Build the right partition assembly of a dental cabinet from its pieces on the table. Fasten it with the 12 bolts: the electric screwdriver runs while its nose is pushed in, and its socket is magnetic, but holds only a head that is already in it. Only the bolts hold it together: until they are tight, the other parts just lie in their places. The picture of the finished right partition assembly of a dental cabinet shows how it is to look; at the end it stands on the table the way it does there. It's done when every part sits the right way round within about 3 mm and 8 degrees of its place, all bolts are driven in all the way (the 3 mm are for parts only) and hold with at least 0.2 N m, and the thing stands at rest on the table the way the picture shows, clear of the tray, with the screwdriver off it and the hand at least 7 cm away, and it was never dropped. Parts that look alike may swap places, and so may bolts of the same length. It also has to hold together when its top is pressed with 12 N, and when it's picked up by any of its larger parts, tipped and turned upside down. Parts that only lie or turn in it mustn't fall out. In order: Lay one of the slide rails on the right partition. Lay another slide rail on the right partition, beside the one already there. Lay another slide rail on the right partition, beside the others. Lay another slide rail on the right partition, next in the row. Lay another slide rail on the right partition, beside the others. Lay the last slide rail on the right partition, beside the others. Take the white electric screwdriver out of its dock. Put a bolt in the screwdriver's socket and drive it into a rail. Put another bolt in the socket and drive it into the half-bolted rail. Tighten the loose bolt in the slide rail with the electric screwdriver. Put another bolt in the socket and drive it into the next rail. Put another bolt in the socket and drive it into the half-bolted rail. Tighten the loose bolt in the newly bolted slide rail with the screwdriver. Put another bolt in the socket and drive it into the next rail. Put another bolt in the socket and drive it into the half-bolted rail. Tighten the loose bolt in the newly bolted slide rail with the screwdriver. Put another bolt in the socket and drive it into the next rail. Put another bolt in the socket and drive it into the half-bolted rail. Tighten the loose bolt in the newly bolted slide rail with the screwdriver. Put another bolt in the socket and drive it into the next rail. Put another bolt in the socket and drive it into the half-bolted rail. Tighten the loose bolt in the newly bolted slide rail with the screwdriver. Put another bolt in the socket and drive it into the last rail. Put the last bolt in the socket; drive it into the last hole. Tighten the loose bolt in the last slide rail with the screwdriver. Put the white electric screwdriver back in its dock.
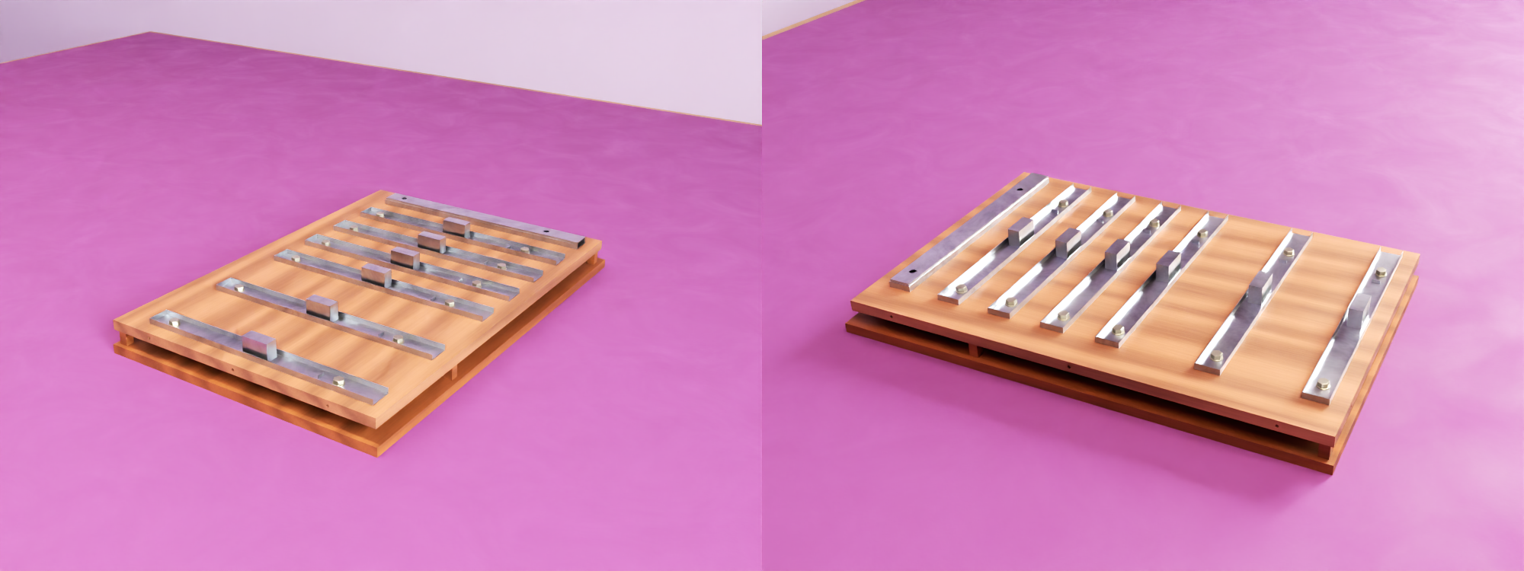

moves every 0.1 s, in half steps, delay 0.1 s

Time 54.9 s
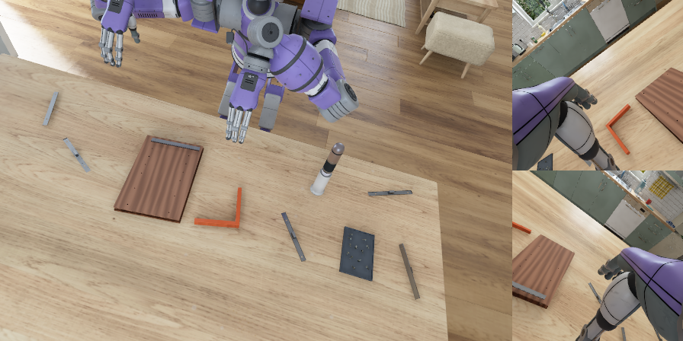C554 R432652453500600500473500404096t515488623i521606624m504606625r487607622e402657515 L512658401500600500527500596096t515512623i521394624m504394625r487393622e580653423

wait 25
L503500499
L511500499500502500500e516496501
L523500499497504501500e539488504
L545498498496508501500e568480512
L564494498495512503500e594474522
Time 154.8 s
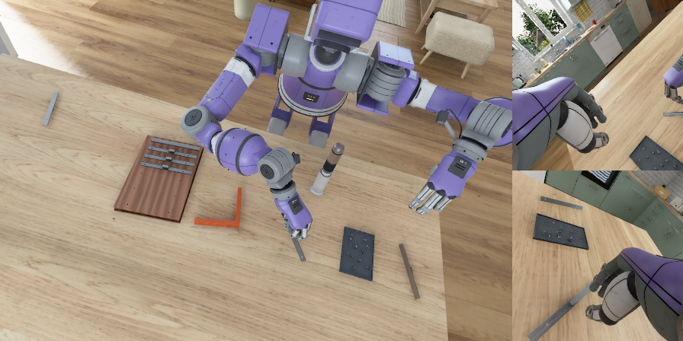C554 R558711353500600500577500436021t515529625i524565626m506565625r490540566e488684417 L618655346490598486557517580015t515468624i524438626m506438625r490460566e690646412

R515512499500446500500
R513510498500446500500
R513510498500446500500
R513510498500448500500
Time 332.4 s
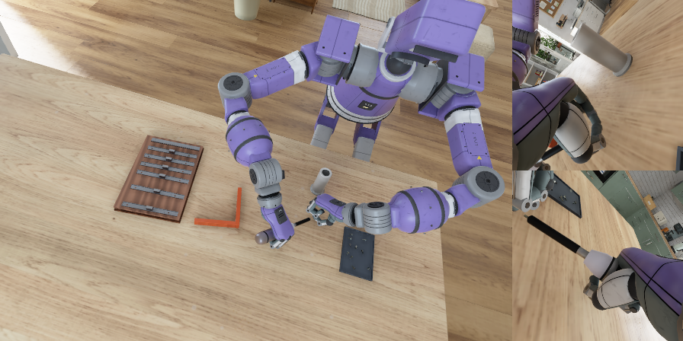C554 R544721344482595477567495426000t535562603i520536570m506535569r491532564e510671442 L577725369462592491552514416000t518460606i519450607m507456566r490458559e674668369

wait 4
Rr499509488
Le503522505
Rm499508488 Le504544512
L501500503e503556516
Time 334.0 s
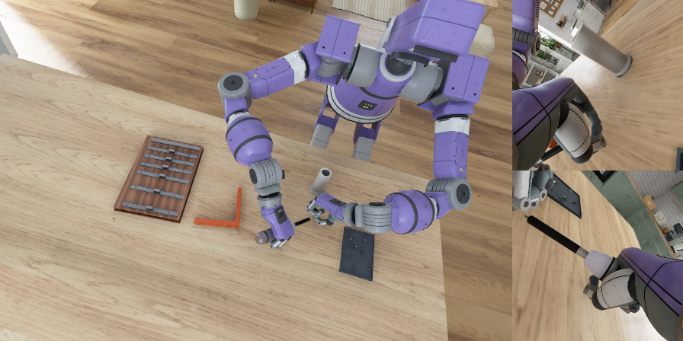C554 R544721344482595477567495426000t535562603i520536570m505535569r491532564e510671442 L577725369462592491552514416000t518460606i519450607m507456566r490458559e671693379

hold
hold
L500500500
hold
hold
hold
Rm500508488
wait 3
L500498500
R498496499 L503494497500496500500
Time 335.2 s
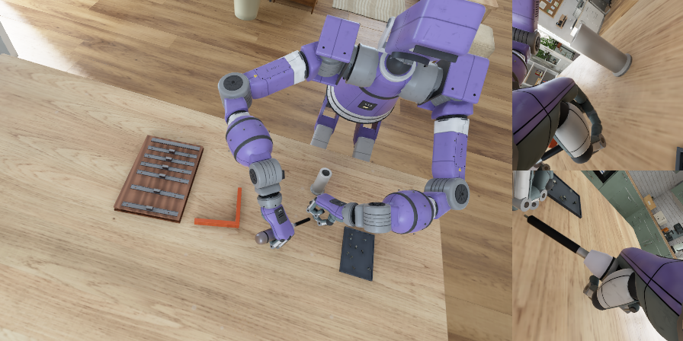C554 R544721344482595477567495426000t535562603i520536570m506535569r491532564e510671442 L577725369462592491552514416000t518460606i519450607m507456566r490458559e671693379

R494494498 L505486491501490498500
R484488499499502502500 L512474483501480496500t500499499i500499499m500500502r500501502
R470482503499504504500m499508488r499509489 L517462474504470495500t500502500i499494500m500500505r500501505
R453472514496508507500i501510487 L522460465505460491500t500505500i499492500m500500504r500501506
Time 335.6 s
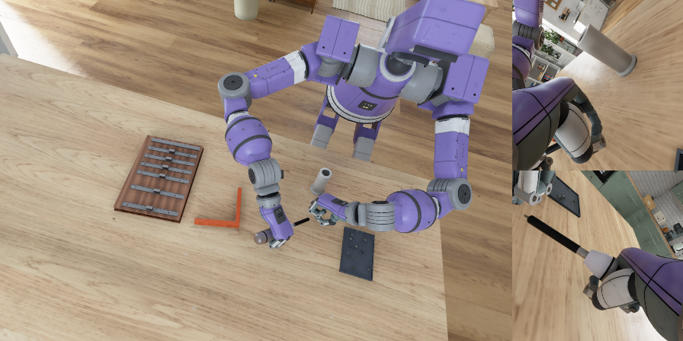C554 R540719344480595476566495425000t535562603i520536570m506535569r491532564e510670443 L579720365466593487564513424000t518460606i519448607m507456568r490459561e675691378

R440466529492512510500 L526466460508452490500i499493501r500501505
R429460542492516512500 L530474455507448492500m499500502
R424458551493518515500 L532486454509448492500
R424460553492518516500m500508488 L532496454511448493500m500500502
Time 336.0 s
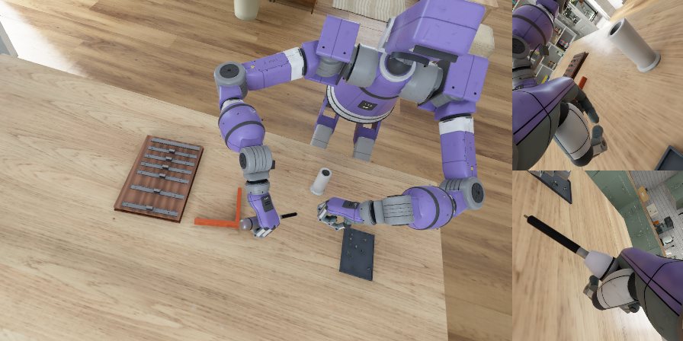C554 R527712351471592474559496420000t535562603i520536570m505535569r491532565e505665455 L585714357476596482585512449001t518464606i518442608m506456571r490460566e682688377

R421462554492518518500 L533500452511448493500m500500502
R420466558492520518500 L533500452511448493500m500500502
R422470557494520519500 L530500453510448495500
R419474560494520519500 L529500451511448497500m500500501
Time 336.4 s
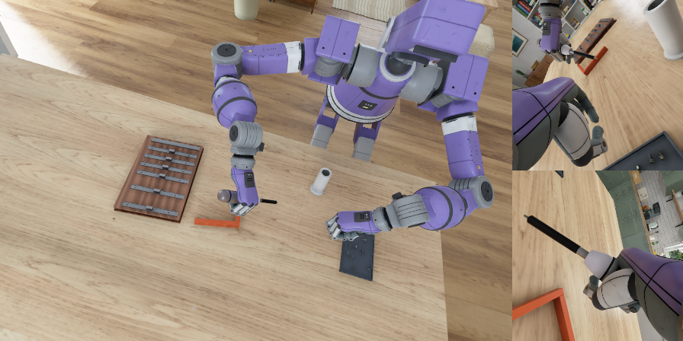C554 R509704363455585473548498412000t535562603i520536570m505535569r491532565e502659470 L592714347489598484599509487001t518465606i518441608m506456573r490460566e687687377

R424476559496520520500 L528500452511450497500
R422474563495522522500i502510487m501508488 L530502453511448499500
R424476563495522522500 L533506452511448499500e515496501
R427476562497522522500 L535516451512448502500
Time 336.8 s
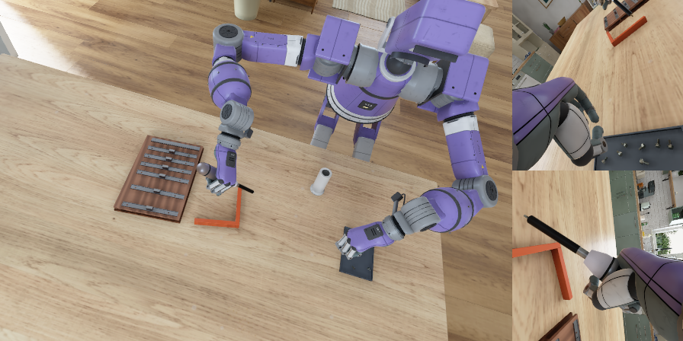C554 R492699376438576478534500406000t535562603i520536570m506535569r491532565e503653484 L599715337495599489596508526001t518465606i518441608m506456574r490460566e690686378

R430480559499522521500 L530524453510450501500
R425478562499524523500 L528532459510456501500
R427478562499524523500 L520528471508466503500
R427476562501524523500e510488533 L514522482504478501500
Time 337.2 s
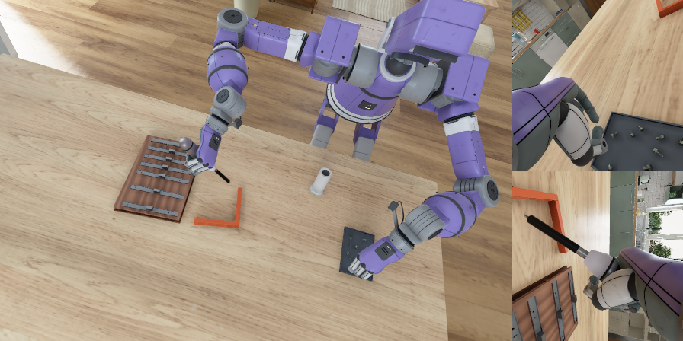C554 R473693392422562490515503401000t535562603i520536570m506535569r491532565e505647493 L606721327496600497580505560001t518465606i518441608m506456574r490460566e691688379

R429474561502526526500m500508488r499509488 L508512490500488500500
R427474560504526527500
R427478560506526525500
R420480564506528527500
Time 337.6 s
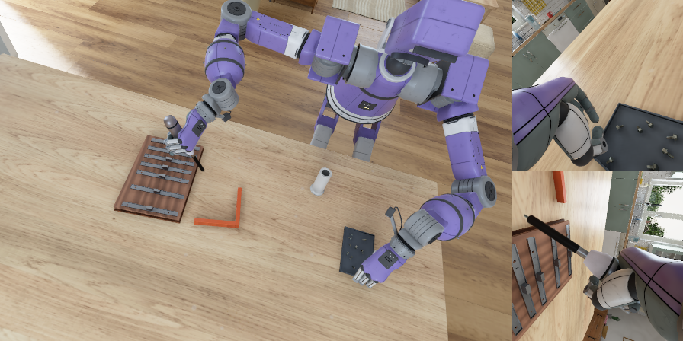C554 R459688404412548505498506400000t535562603i520536570m506535569r491532565e507645498 L607722325496600497577505564001t518465606i518441608m506456574r490460566e691689379

R418482564506528527500
R419490562510530528500
R420500556512530527500
R434506546509526524500
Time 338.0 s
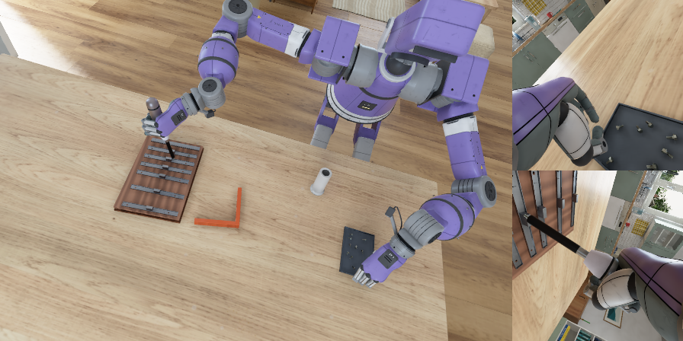C554 R441685418408528526475508404000t535562603i520536570m506535569r491532564e506645497 L607723326496600497577505564001t518465606i518441608m506456574r490460566e691689380

R443508538508522520500m499508488
R463506522506514513500
R480504510504508506500
R492502504
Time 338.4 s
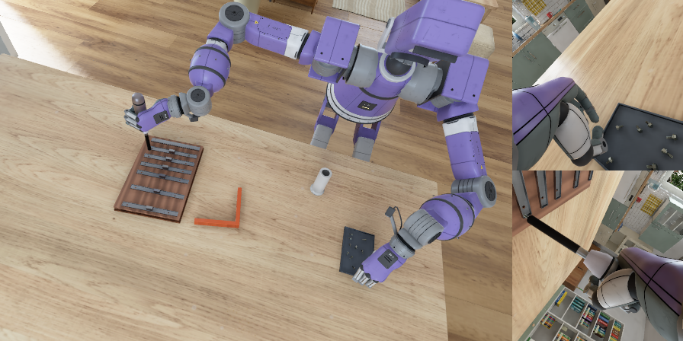C554 R430685425409514540461509408000t535562603i520536570m505535569r491532564e505648494 L607723326497600497577505564001t518465606i518441608m506456574r490460566e691689379

R500500500500500500500
hold
hold
R500498500499500497500m500508489
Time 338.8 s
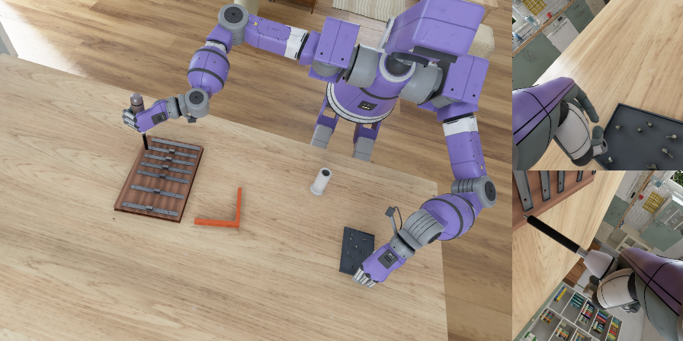C554 R430686425410513541460510409000t535562603i520536570m505535569r491532564e505648494 L607723326496600497577505564001t518465606i518441608m506456574r490460566e691689379

hold
hold
hold
hold
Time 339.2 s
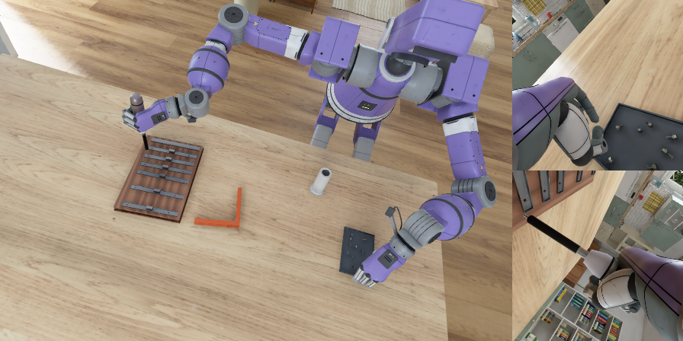C554 R430686425410513541460510409000t535562603i520536570m505535569r491532564e505648494 L607723326496600497577505564001t518465606i518441608m506456574r490460566e691689379

Rm501508489
hold
hold
hold
Ri501511488
hold
Rm500508489
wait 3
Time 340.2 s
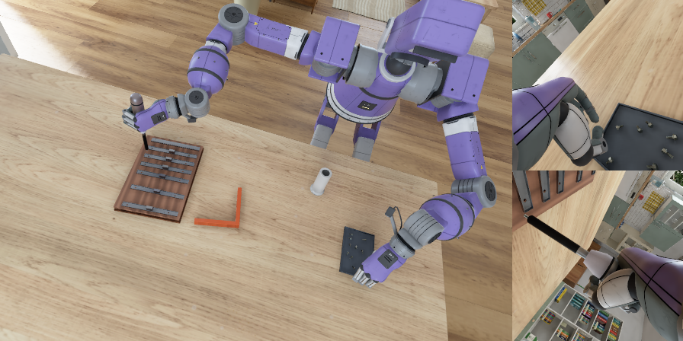C554 R430686425410513541460510409000t535562603i520536570m506535569r491532565e505648494 L607723326496600497577505564001t518465606i518441608m506456574r490460566e691689379

hold
Rr500510488
hold
Rm499508488
hold
hold
Ri502510487
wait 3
Rm500508489
hold
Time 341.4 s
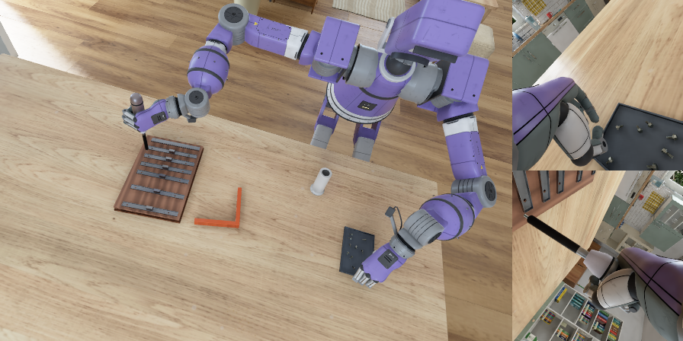C554 R430686425410513541460510409000t535562603i520536570m505535569r491532565e505648494 L607723326496600497577505564001t518465606i518441608m506456574r490460566e691689379

R504500506r499509488
R507504511
R510506516
R513506519
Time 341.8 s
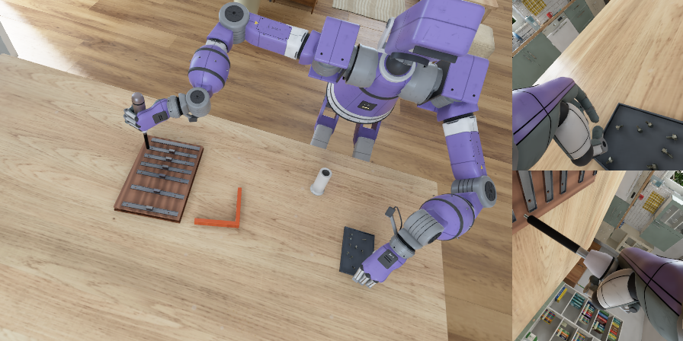C554 R431687427410513541460510409000t535562603i520536570m505535569r491532564e506647495 L607723326496600497577505564001t518465606i518441608m506456574r490460566e691689379

R510506516
R505504510m501508489
R503502505
hold
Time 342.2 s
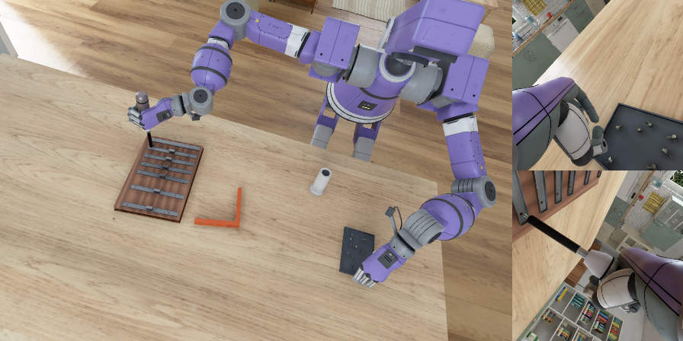C554 R432688430410513541460510409000t535562603i520536570m506535569r491532564e506646497 L607723326496600497577505564001t518465606i518441608m506456574r490460566e691689379

hold
hold
Ri501510487
Rm500508489
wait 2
R500500500
R500502500
Rm499508489
R502502501
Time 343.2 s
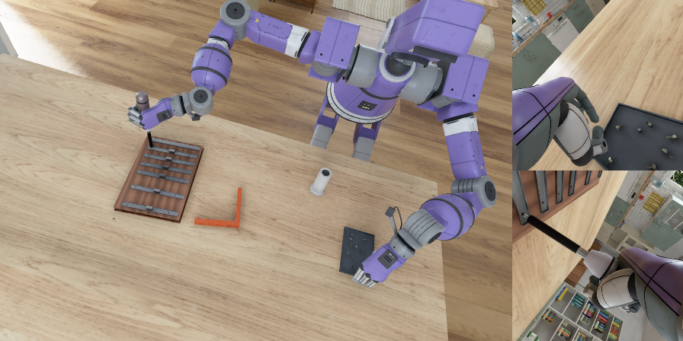C554 R432688430410513541460510409000t535562603i520536570m506535569r491532564e506646497 L607723326496600497577505564001t518465606i518441608m506456574r490460566e691689379

R502504501
hold
R500502500
hold
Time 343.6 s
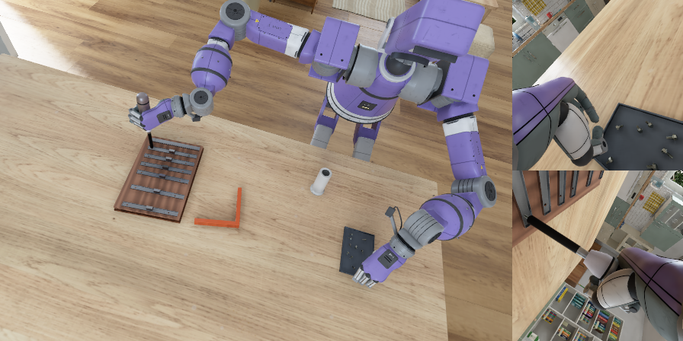C554 R432689430410513541460510409000t535562603i520536570m505535569r491532564e506646497 L607723326496600497577505564001t518465606i518441608m506456574r490460566e691689379

R502502501
hold
R500502500m500508489
R500502500
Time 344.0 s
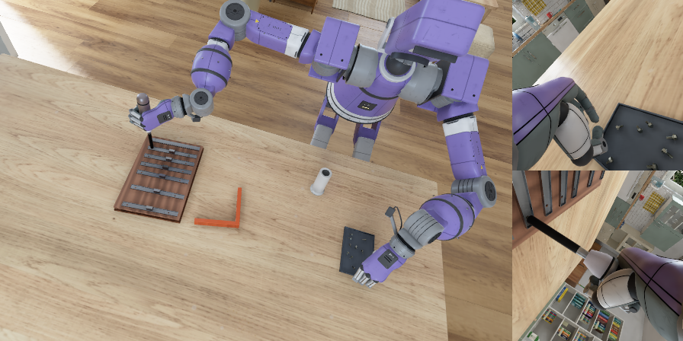C554 R432689430410513541460510409000t535562603i520536570m505535569r491532564e506646496 L607723326496600497577505564001t518465606i518441608m506456574r490460566e691689379

hold
R500498500m501508489
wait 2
Rr499510489
hold
Ri502510488
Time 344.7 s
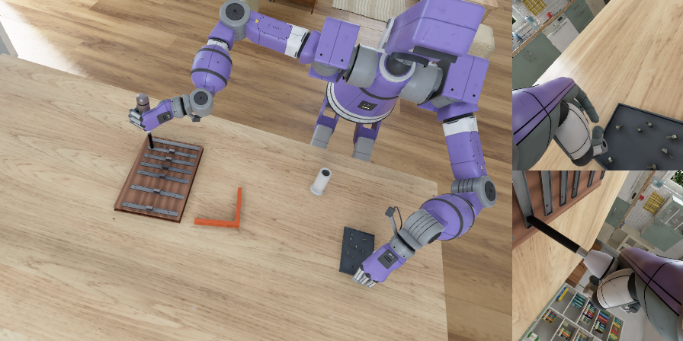C554 R432689430410513541460510409000t535562603i520536570m506535569r491532565e506646496 L607723326496600497577505564001t518465606i518441608m506456574r490460566e691689379

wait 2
R502500501
R500502500m500508488
R499504502r499509488
R499508502
R499510502
hold
